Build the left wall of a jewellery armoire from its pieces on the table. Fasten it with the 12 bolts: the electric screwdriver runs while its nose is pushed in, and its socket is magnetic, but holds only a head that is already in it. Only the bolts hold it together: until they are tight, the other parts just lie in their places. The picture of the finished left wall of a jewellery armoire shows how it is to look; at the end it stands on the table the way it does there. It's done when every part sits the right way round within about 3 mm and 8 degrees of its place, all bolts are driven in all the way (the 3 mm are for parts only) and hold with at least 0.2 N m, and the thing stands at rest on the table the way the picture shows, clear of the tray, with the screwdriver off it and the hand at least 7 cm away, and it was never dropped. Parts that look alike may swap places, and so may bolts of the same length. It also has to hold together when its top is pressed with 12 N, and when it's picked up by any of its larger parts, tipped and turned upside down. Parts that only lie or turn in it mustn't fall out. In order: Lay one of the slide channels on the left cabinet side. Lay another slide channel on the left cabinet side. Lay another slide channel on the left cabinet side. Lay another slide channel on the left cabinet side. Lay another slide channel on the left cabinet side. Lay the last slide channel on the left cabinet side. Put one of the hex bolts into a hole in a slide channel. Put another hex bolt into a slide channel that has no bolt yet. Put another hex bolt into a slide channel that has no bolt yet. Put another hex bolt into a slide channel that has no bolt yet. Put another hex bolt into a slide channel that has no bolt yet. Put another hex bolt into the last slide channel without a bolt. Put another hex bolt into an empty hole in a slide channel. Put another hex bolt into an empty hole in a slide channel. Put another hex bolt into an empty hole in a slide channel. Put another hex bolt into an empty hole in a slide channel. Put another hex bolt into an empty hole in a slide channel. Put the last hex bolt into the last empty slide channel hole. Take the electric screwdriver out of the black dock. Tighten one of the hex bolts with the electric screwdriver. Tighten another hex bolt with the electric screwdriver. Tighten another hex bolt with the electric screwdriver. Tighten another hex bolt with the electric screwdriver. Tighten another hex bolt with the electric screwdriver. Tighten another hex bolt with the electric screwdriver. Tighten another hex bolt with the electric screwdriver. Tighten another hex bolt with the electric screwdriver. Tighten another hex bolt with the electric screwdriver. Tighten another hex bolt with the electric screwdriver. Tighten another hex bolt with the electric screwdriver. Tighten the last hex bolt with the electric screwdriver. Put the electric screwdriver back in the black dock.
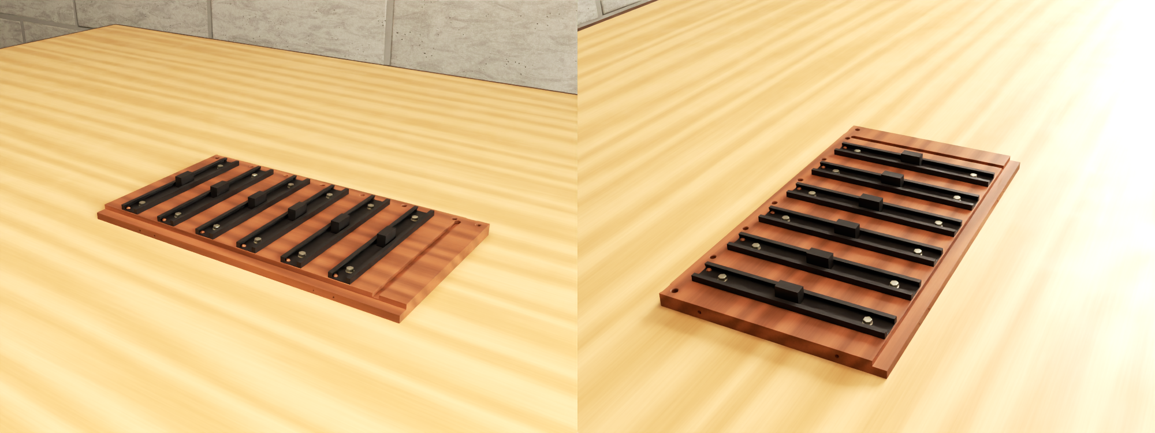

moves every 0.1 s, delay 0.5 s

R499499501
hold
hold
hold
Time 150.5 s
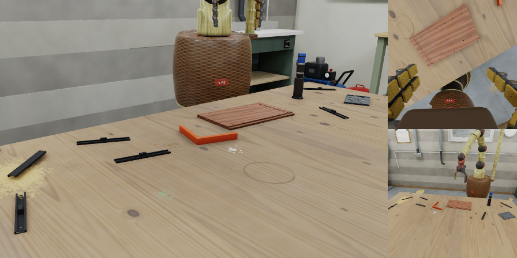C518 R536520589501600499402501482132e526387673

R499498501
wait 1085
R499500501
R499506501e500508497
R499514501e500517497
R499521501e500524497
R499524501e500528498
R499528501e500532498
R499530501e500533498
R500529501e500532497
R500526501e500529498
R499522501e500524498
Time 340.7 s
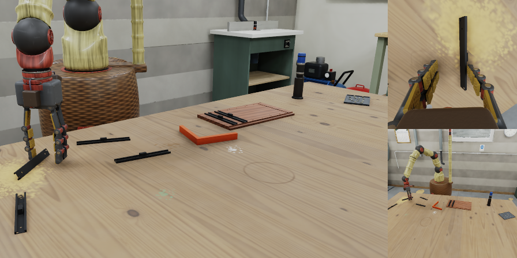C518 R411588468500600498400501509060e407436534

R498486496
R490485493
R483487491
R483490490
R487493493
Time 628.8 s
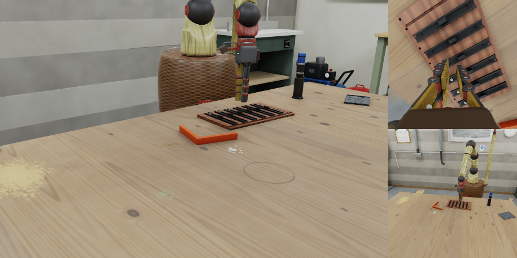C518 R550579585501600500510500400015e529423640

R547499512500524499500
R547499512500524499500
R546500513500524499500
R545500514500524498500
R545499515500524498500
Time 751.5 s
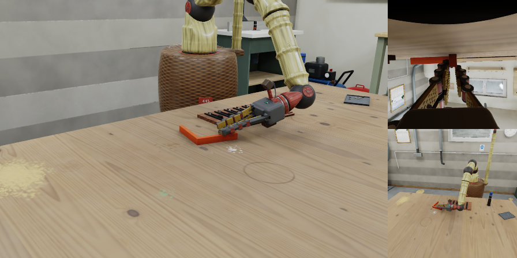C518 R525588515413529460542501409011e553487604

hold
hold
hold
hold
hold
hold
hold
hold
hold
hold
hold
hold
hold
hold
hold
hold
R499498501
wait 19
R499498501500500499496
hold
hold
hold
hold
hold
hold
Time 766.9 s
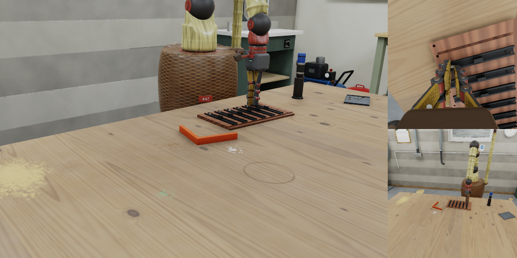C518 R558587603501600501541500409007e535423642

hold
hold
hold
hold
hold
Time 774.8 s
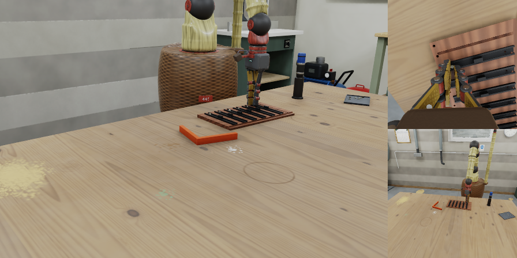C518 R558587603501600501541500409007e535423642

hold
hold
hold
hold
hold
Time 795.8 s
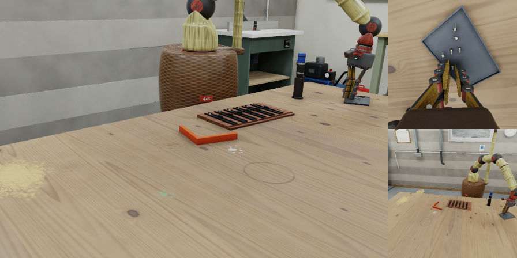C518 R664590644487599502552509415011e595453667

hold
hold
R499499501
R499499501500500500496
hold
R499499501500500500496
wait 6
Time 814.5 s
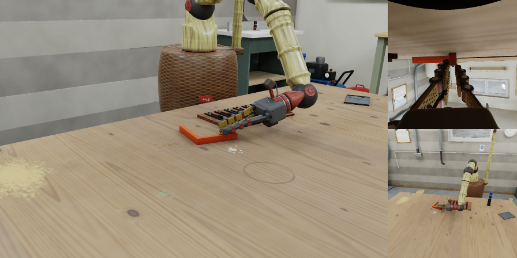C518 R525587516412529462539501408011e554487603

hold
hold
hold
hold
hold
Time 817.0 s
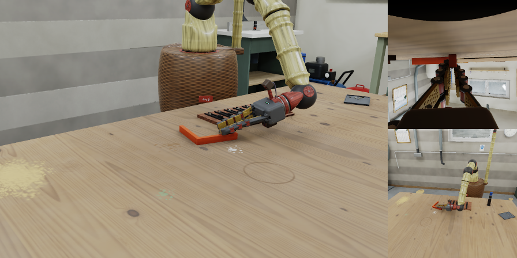C518 R525588516412529463539501408007e554487603

hold
R499497501
R499493501
R499489502
R498485503
R498482504500501499500
R498481506501501496500
R499485509503500492500
R501490513506500487500
R502495517508501482500
R502498519509501479500
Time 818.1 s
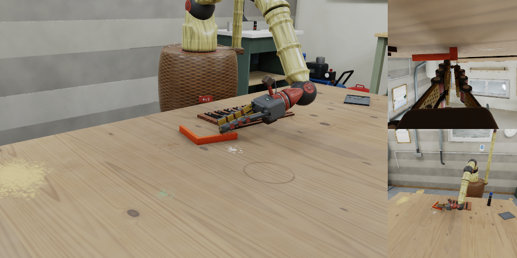C518 R525583516412529462539501408007e553482604

R502500520510501477500
R503501521510501477500
R504500520510500477500
R504500521510500476500
R504499521510501476500
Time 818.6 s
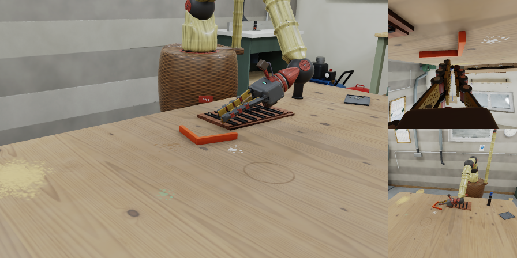C518 R526578523421551466539500408007e548462610

R503499521510501477500
R503500520510500477500
R504500520510500477500
R504500520510500477500
R504501519509500479500
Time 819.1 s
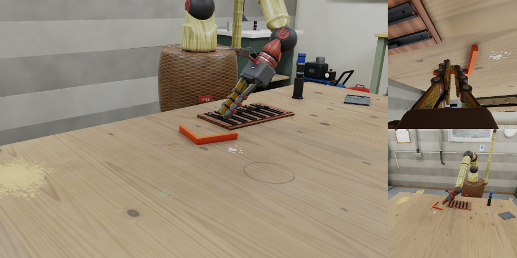C518 R528579533449583478539500408007e536443617

R503505515507500482500
R502508510505500487500
R500510506503500492500
R499510503502500496500
R499506502
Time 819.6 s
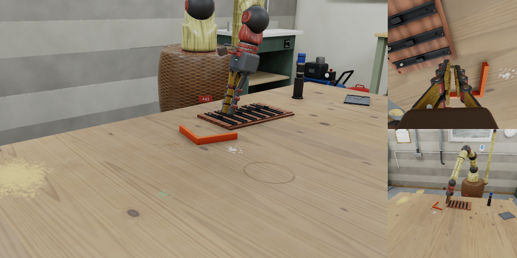C518 R531579544485599494539500408007e523433619

R499502501
hold
hold
hold
hold
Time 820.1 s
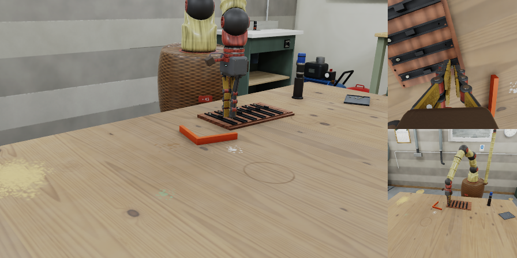C518 R532584547501600501539500408007e519435616

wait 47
R499499501
R499501501
R499503501
R499503501
R499503501
R499502501
R499501502
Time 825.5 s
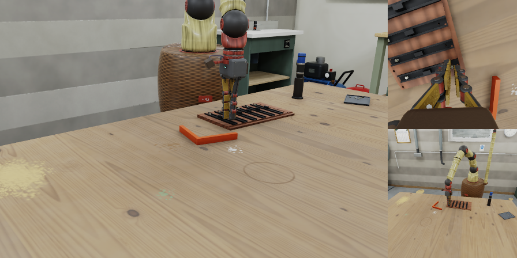C518 R532585547501600501539500408007e519436616

hold
R499499501
hold
R499499502
R500498502
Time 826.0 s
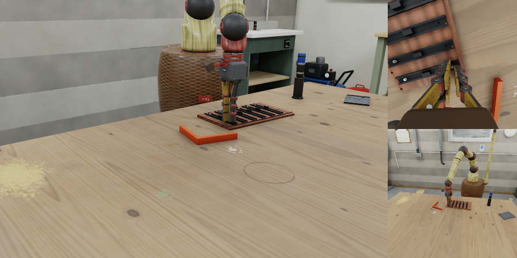C518 R532587547501600501539500408007e519437615

R501498501
R500499500
R499499499
R498499499
R498499500
hold
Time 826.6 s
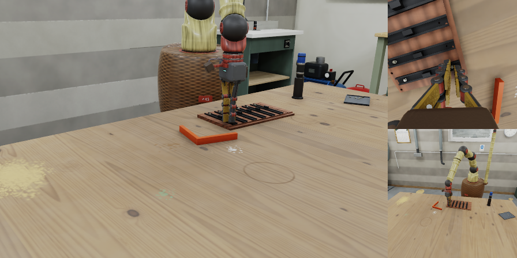C518 R532587548501600501539500408007e519437615

R499499502
hold
R499500501
hold
R499500500
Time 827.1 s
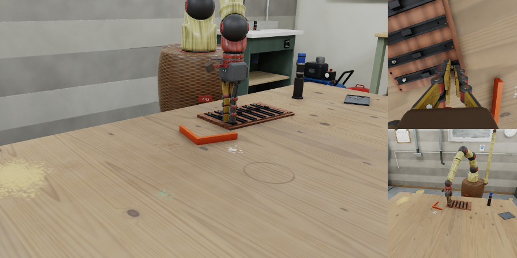C518 R532587547501600501539500408007e519437615

hold
hold
hold
hold
hold
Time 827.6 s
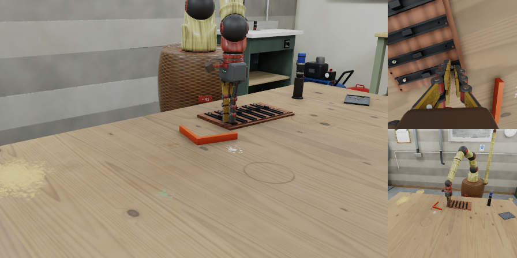C518 R531587548501600501539500408007e519437615

hold
hold
hold
hold
hold
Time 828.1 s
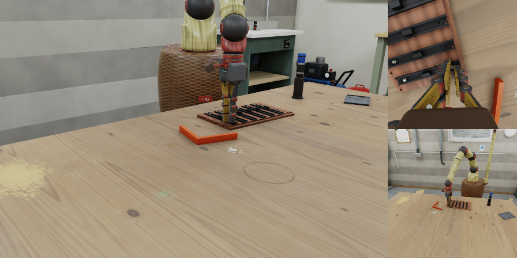C518 R531587548501600501539500408007e519437614

hold
hold
hold
hold
hold
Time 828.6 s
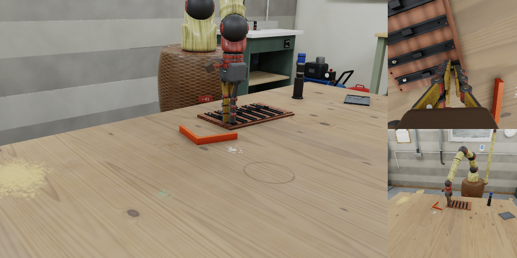C518 R531587548501600501539500408007e519437614

hold
hold
hold
hold
hold
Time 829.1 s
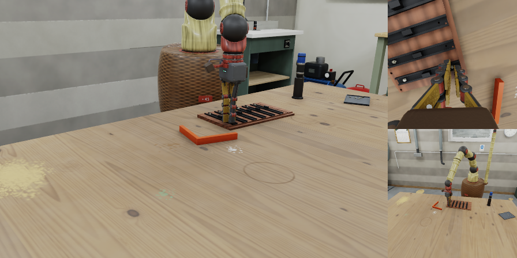C518 R531587548501600501539500408007e519437614

hold
hold
hold
hold
hold
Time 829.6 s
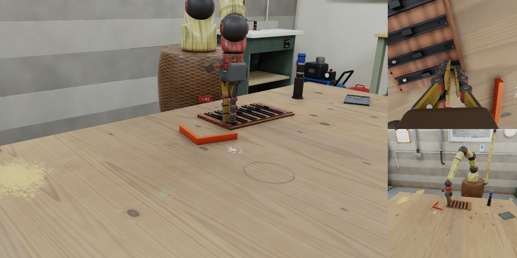C518 R531587548501600501539500408007e519437614

hold
hold
hold
hold
hold
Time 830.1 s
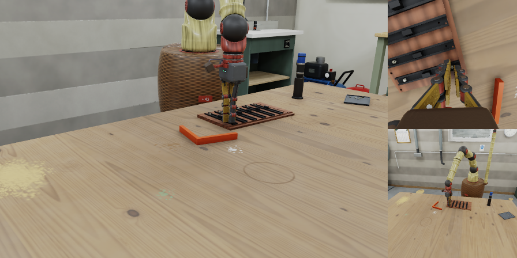C518 R531587547501600501539500408007e519437614

hold
hold
hold
hold
hold
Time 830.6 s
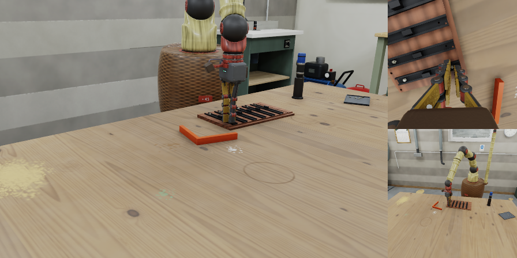C518 R531587547501600501539500408007e519437614

hold
R499500500499500500515
hold
hold
R499500500500500500500
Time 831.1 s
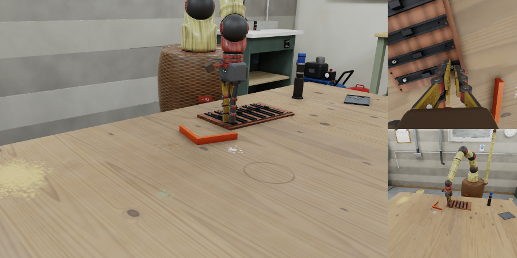C518 R531587547501600501539500408007e519437614

R499500500500500500505
R498501502500500500496
R498500503
R499498502
R499494502
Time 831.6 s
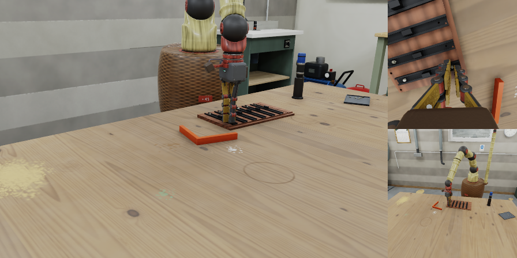C518 R532587547501600500539500408010e519437615

R501487503
R505482506500500500507
R512481510
R521485516500500501500
R531490522
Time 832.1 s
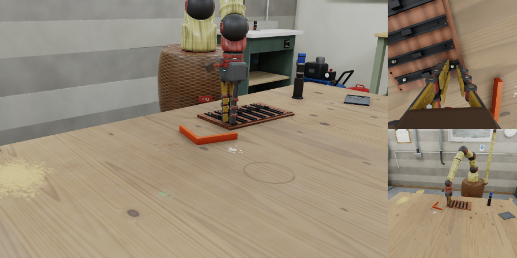C518 R532587547501600500539500408012e519437615

R537496528501500501500
R540499530501500501500
R540500531501500501500
R539499530501500501500
R538499530
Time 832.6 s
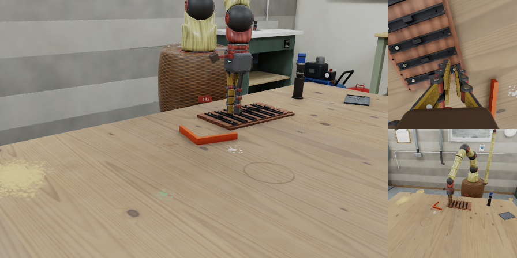C518 R538579553500600500539500408010e523430622

R539500530501500500500
R540499530501500501500
R539499531
R539499531501500500500
R539499532501499500500
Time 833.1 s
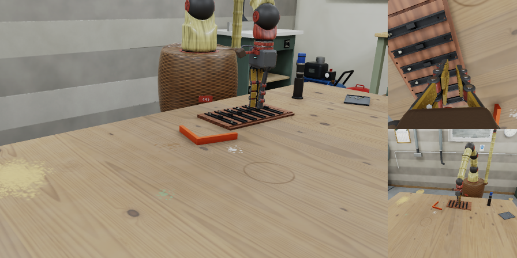C518 R560580569497600501539502408015e536428630

R539499531501499501500
R539500531
R539501531501500500500
R538500531501500500500
R539499530501500501500
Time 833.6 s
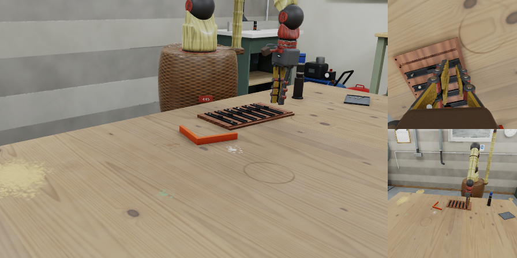C518 R581580585495600502539503408015e548428638

R540499528
R541499529501500500500
R541499530501500500500
R540499531501500501500
R540499530
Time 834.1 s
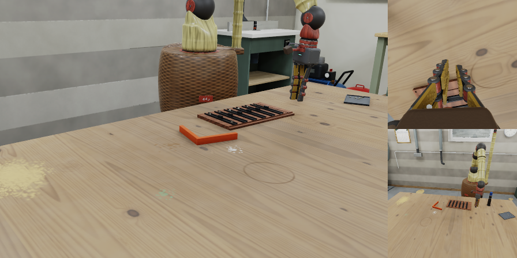C518 R602581602493600503539505408015e560430646

R540499529501500500500
R539499529501500500500
R538499530501500501500
R539498530
R540498529501500500500
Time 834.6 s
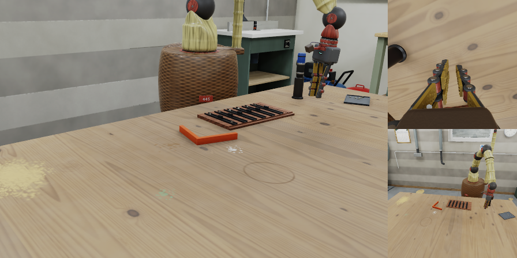C518 R625581618490599503539507408015e573434654

R540498529501500500500
R538499529501500501500
R535501528
R530504525
R521506519
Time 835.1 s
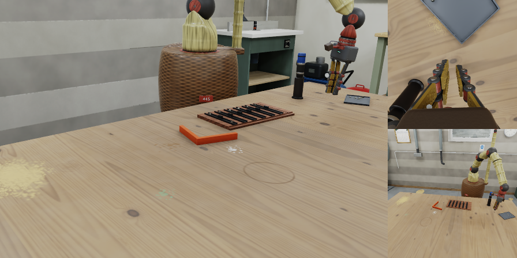C518 R646582634488599504539509408015e585441662

R513506511
R505505505501500500500
R500503502
hold
hold
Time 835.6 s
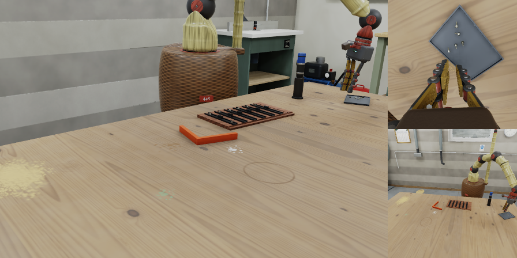C518 R665583648486599505539510408015e595450669

hold
hold
hold
hold
hold
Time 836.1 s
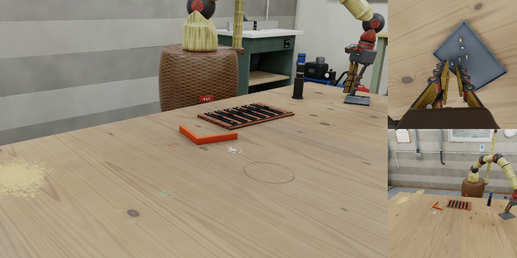C518 R667586650486599506539511409015e596452669

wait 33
R499499500500500500496
R499500500
R498502501499501499500
R498504501499502499506
R497506502
R498505502
R498503502
R499501501
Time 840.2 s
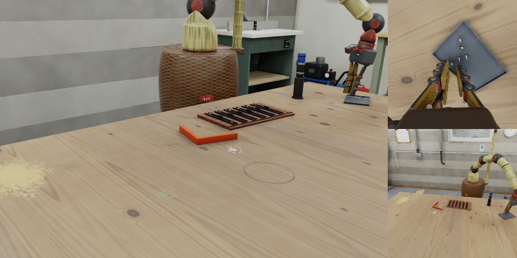C518 R667587650486599506539511409015e596453669

hold
R499499500
hold
hold
hold
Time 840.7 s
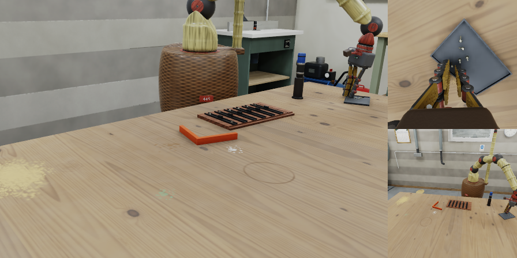C518 R667590651486599506537510408011e597454669

hold
R499499501500500500496
hold
R499499501500500500496
hold
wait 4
